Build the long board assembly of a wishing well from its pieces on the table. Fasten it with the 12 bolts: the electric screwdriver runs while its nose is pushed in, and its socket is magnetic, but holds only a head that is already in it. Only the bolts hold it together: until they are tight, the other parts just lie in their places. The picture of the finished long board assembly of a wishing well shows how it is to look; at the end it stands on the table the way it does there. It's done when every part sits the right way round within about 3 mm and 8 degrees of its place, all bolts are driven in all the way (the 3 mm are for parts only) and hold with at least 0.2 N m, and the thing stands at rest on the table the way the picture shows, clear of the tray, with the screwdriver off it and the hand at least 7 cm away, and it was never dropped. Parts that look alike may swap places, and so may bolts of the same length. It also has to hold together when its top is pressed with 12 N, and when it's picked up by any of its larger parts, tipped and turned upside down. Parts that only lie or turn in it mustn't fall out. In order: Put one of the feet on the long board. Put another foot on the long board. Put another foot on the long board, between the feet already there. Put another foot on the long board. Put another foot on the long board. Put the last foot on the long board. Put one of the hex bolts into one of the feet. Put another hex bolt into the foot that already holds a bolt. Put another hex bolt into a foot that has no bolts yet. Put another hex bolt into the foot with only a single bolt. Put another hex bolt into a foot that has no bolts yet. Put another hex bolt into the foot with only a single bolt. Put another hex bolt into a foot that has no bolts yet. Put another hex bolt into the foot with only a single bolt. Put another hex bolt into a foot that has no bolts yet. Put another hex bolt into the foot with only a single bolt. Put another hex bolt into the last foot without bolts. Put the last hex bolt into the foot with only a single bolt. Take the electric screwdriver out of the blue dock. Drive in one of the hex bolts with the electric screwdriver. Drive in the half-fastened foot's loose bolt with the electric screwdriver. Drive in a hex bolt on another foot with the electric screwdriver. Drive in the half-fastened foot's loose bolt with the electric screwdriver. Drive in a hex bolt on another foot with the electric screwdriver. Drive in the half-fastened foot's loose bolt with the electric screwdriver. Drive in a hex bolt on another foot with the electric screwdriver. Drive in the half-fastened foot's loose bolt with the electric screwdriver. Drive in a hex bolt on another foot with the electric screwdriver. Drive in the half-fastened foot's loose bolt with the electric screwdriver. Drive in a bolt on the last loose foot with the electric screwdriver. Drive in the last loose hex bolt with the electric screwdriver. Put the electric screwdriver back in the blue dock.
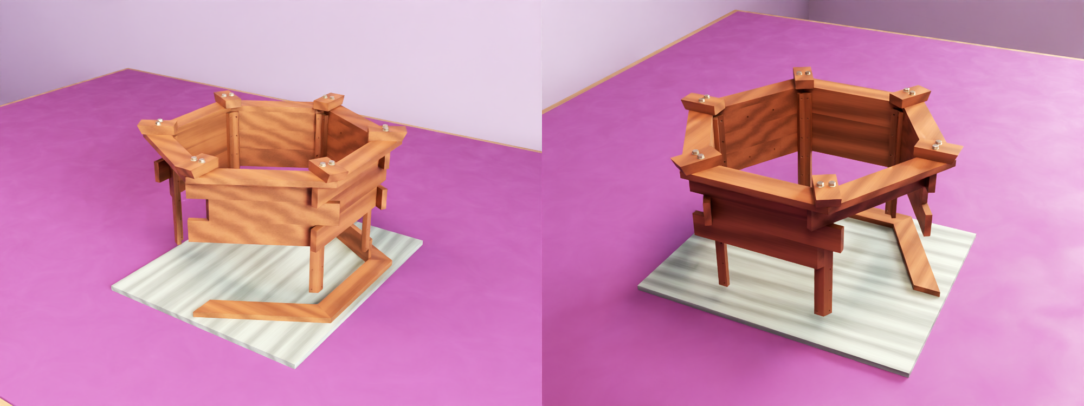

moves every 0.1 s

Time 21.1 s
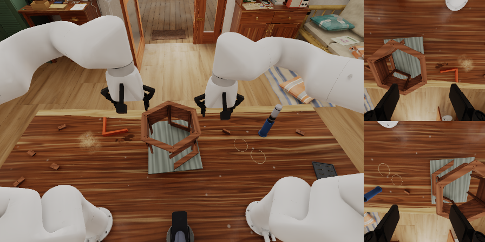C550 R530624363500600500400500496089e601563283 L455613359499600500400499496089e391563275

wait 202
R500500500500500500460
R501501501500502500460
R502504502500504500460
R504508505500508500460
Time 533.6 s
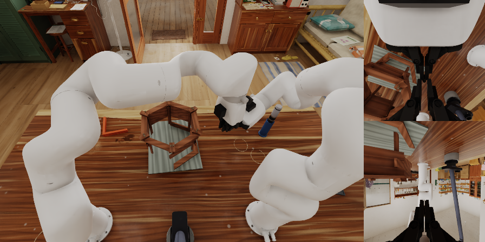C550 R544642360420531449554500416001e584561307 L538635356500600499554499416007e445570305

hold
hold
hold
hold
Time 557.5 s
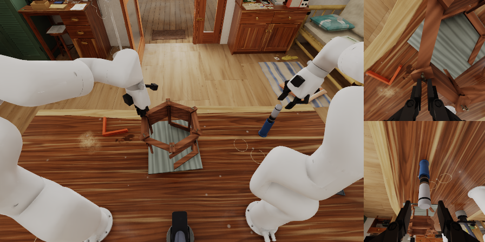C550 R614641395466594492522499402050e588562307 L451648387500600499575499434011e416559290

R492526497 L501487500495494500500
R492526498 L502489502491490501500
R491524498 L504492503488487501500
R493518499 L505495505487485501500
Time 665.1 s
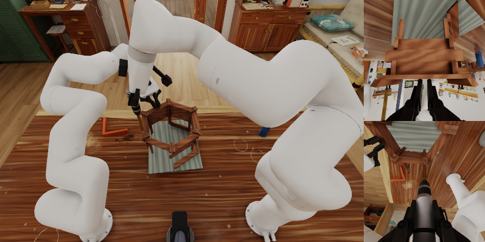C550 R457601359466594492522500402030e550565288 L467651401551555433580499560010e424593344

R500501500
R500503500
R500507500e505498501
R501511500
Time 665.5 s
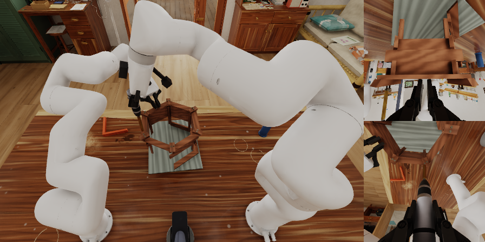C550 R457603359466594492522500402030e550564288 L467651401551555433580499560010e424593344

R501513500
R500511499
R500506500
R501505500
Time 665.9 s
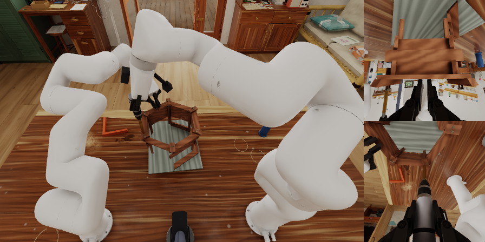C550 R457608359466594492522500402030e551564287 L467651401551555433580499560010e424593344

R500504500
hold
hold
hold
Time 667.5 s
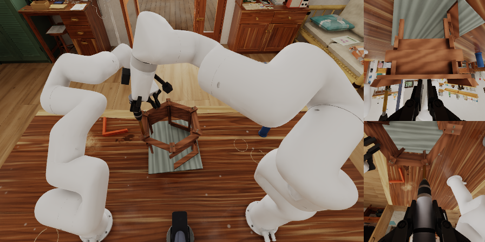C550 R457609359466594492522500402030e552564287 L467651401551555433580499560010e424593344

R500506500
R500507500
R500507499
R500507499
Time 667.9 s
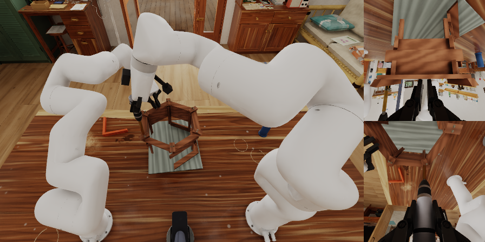C550 R457609359466594492522500402030e552564287 L467651401551555433580499560010e424593344

R500507500
hold
R500506500
hold
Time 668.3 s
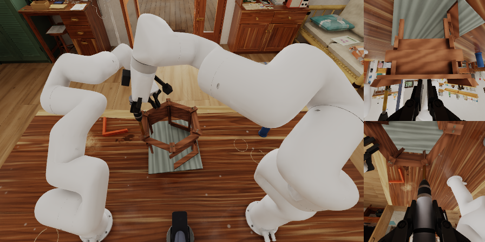C550 R457610359466594492522500402030e552564287 L467651401551555433580499560010e424593344

R500506500
hold
hold
hold
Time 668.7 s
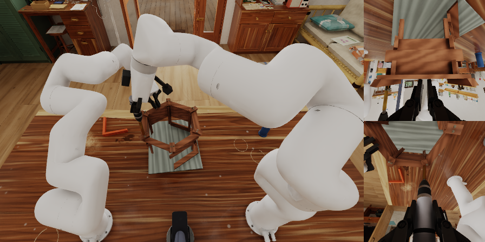C550 R457610359466594492522500402030e552564287 L467651401551555433580499560010e424593344

R500506500
hold
hold
hold
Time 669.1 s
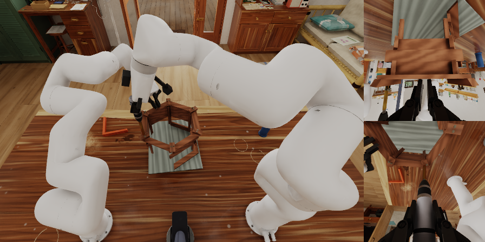C550 R457610359466594492522500402030e552564287 L467651401551555433580499560010e424593344

hold
hold
hold
hold
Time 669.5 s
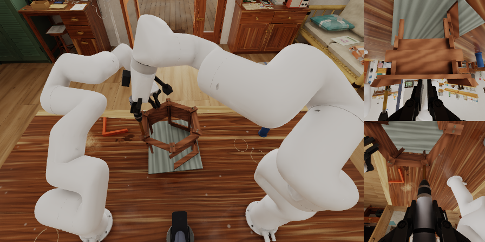C550 R457610359466594492522500402030e552564287 L467651401551555433580499560010e424593344

hold
hold
R500505499
hold
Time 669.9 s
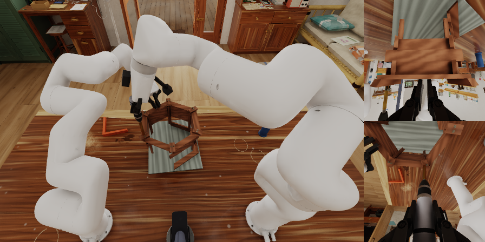C550 R457610359466594492522500402030e552564287 L467651401551555433580499560010e424593344

R500505500
R500505500
hold
hold
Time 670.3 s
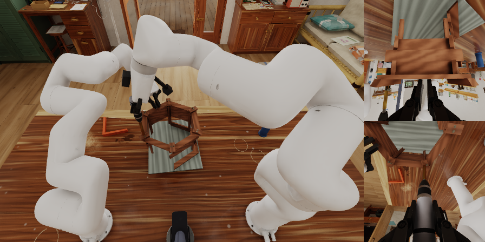C550 R457611359466594492522500402030e552564287 L467651401551555433580499560010e424593344

R500505500
hold
hold
hold
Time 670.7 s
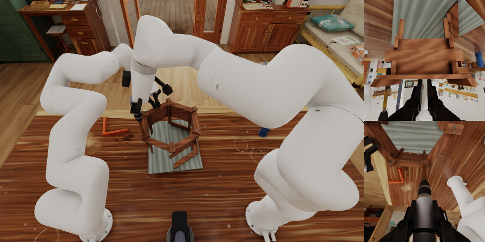C550 R457611359466594492522500402030e552564287 L467651401551555433580499560010e424593344

R500505500
hold
hold
R500505500
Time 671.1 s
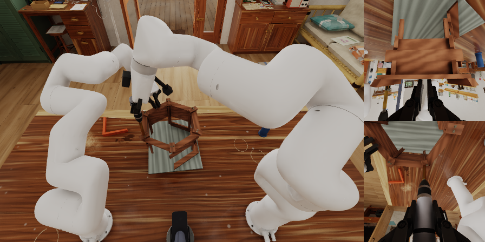C550 R457611359466594492522500402030e552564287 L467651401551555433580499560010e424593344

hold
R501505500
hold
R501505500
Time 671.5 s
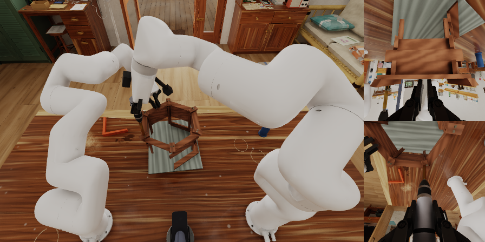C550 R457611359466594492522500402030e552564287 L467651401551555433580499560010e424593344

R500505500
hold
hold
R500505500
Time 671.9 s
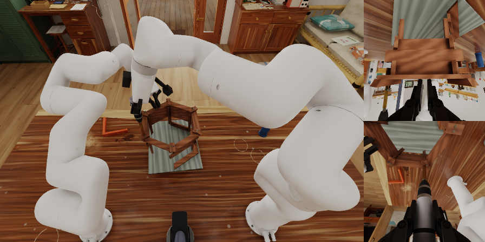C550 R457611359466594492522500402030e552564287 L467651401551555433580499560010e424593344

hold
R500505499
hold
hold
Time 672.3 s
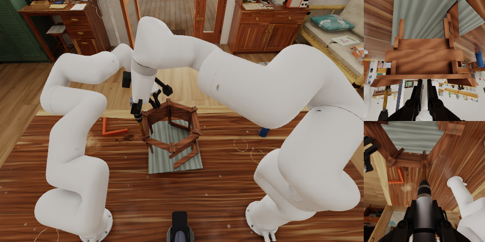C550 R457611359466594492522500402029e552564287 L467651401551555433580499560010e424593344

R500505500
hold
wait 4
R500503500500498500500
R500500500500496500500
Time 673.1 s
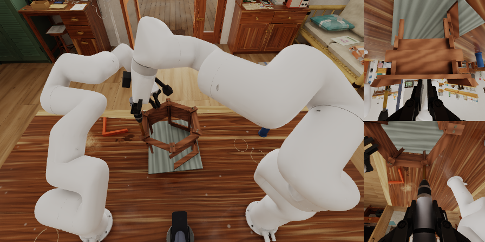C550 R457611359466594492523500403029e552564287 L467651401551555433580499560010e424593344

R500497500500495500500
R499496499500495500500
R499492499500496500500
R499486500
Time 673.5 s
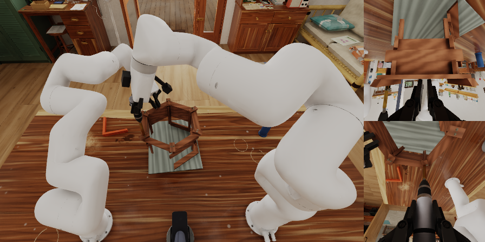C550 R457610359467594490529500404029e551564288 L467651401551555433580499560010e424593344

R500481501
R500485501
R499488500
R500490501
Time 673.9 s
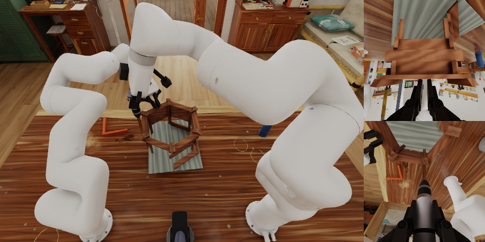C550 R457604359466594489530500404029e550565289 L467651401551555433580499560010e424593344

R500485510500501500500
R499478521500502500500
R497479533500503500500
R495486543500503500500
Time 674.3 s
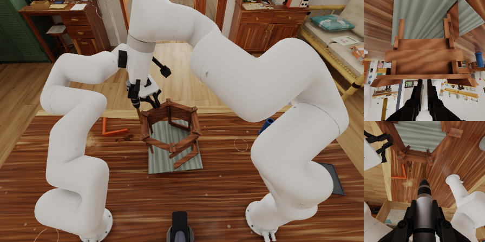C550 R456597366467594491527500404029e543568294 L467651401551555433580499560010e424593344

R495494551500503501500
R495501551500503501500
R496510542500503501500
R497516529500502501500
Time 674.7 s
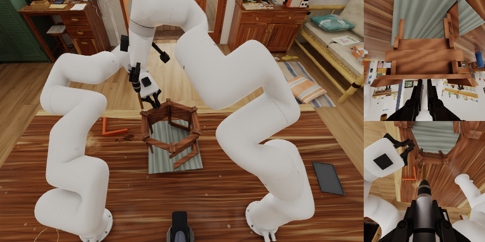C550 R454597385466594492523500403029e534578312 L467651401551555433580499560010e424593344

R498514516
R500507506501501501500
R500502500
hold
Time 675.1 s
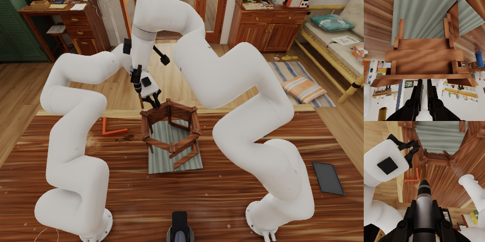C550 R453601389465593493522501402029e533579312 L467651401551554433580499560010e424593344

hold
hold
hold
hold
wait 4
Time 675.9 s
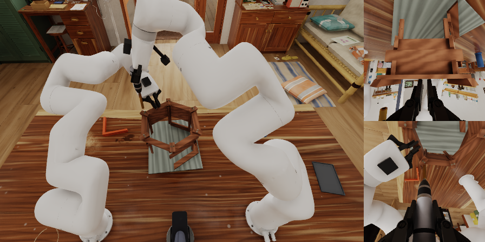C550 R454601389465593493522501402029e533579312 L467651401551554433580499560010e424593344

hold
hold
hold
hold
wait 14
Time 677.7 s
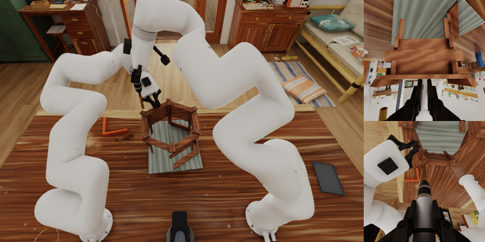C550 R454601389465593493522501402029e533579312 L467651401551554433580499560010e424593344

hold
hold
hold
hold
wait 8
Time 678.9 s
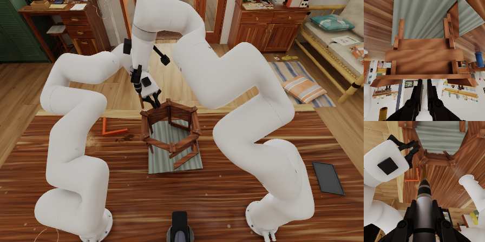C550 R454601389465593493522501402029e533579312 L467651401551554433580499560010e424593344

hold
hold
hold
hold
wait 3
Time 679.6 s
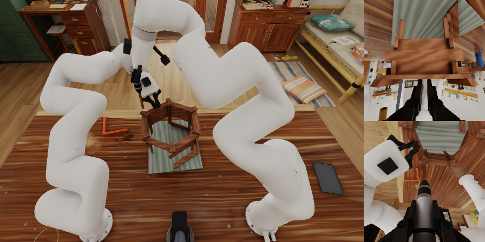C550 R454601389465593493522501402029e533579312 L467651401551554433580499560010e424593344

hold
hold
hold
hold
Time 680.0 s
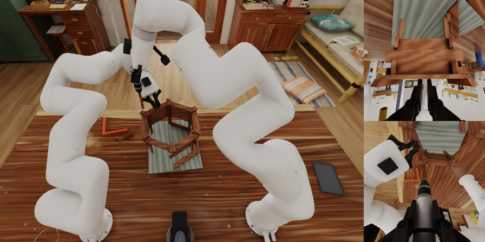C550 R454601389465593493522501402029e533579312 L467651401551554433580499560010e424593344

hold
hold
hold
hold
hold
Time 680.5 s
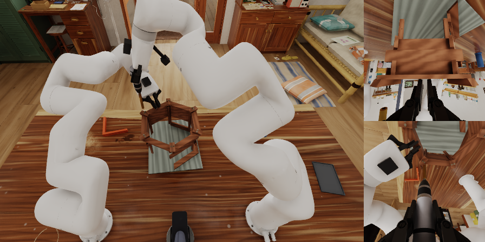C550 R454601389465593493522501402029e533579312 L467651401551554433580499560010e424593344

hold
hold
hold
hold
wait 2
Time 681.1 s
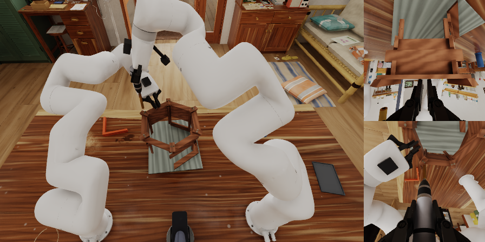C550 R454601389465593493522501402029e533579312 L467651401551554433580499560010e424593344

hold
hold
hold
hold
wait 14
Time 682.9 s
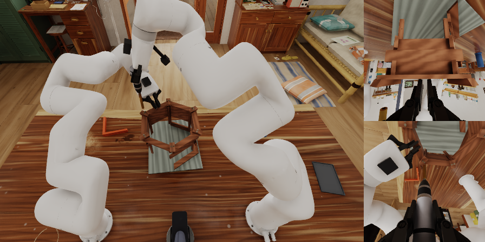C550 R454601389465593493522501402029e533579312 L467651401551554433580499560010e424593344

hold
hold
hold
hold
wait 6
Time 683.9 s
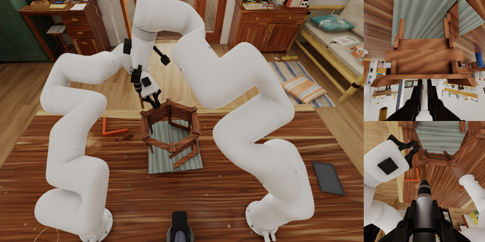C550 R454601389465593493522501402029e533579312 L467651401551554433580499560010e424593344

hold
hold
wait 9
R500500500
R500502500
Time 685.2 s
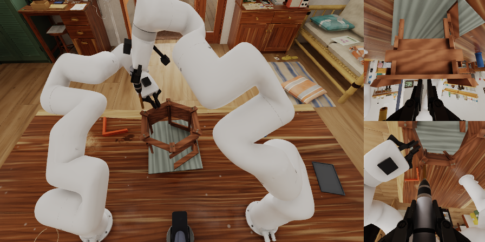C550 R454601389465593493522501402029e533579312 L467651401551555433580499560010e424593344

R500506500
R500512500
R501514500
R501513500
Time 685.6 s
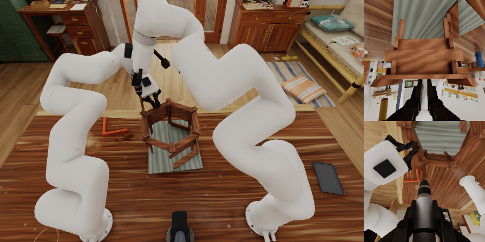C550 R454606389465593493522501402029e532579309 L467651401551555433580499560010e424593344

R500507500e502497496
R500505500
R500504500
R500502500
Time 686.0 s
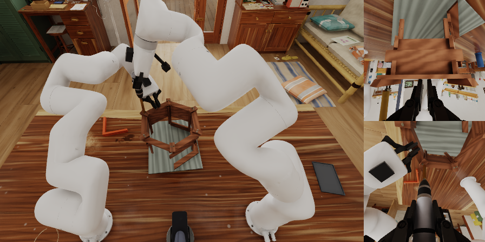C550 R454608389465593493522501402029e533578308 L467651401551555433580499560010e424593344

R499501499
R500501500
hold
hold
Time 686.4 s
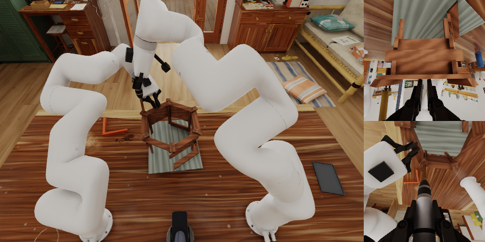C550 R454608389465593493522501402029e533578307 L467651401551555433580499560010e424593344

hold
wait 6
R500500500
R500497500
R500496501
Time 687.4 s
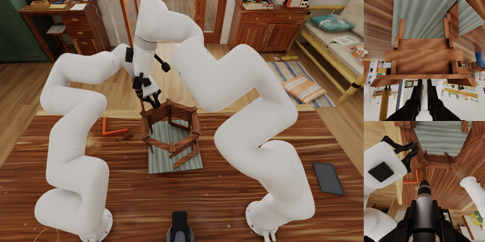C550 R454608389465594493522501402029e533578308 L467651401551555433580499560010e424593344

R501497501
R501500501
R500501500
R500501500
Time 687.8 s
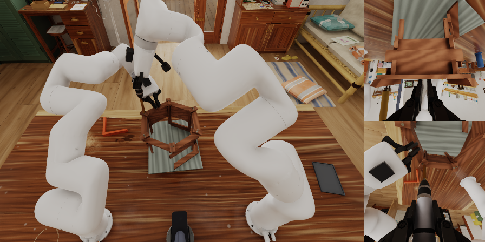C550 R454608389465593493522501402029e533578308 L467651401551555433580499560010e424593344

R501502500
hold
hold
hold
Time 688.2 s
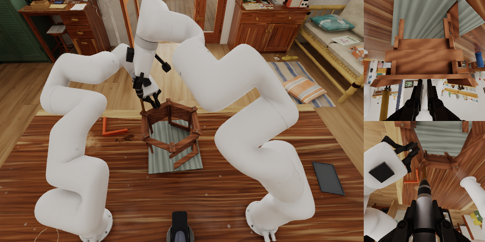C550 R454608389465593493522501402029e533578307 L467651401551555433580499560010e424593344

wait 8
R500503500
R500504500
R500505500
R499506500
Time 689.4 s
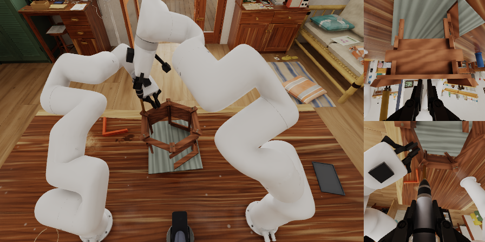C550 R454609389465593493522501402029e533577307 L467651401551555433580499560010e424593344

R499507500
R499508500
hold
R499508500
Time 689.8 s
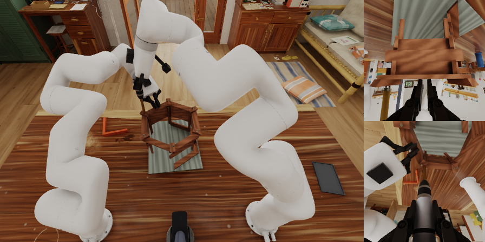C550 R454609389465593493522501402029e532578307 L467651401551555433580499560010e424593344

hold
hold
hold
hold
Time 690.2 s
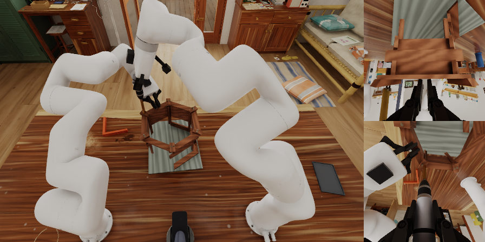C550 R454610389465593493522501402029e533577307 L467651401551555433580499560010e424593344

hold
R500506500
hold
R500506500
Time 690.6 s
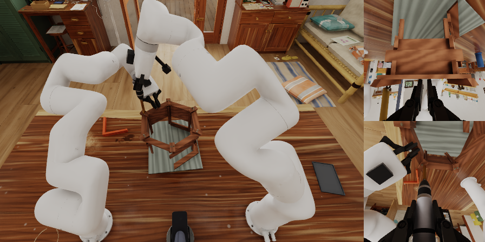C550 R454610389465593493522501402029e533577306 L467651401551555433580499560010e424593344

hold
R500506501
hold
hold
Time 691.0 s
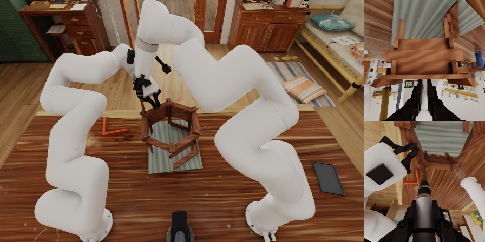C550 R454610389464593493522501402029e533577307 L467651401551555433580499560010e424593344

R500506500
hold
hold
hold
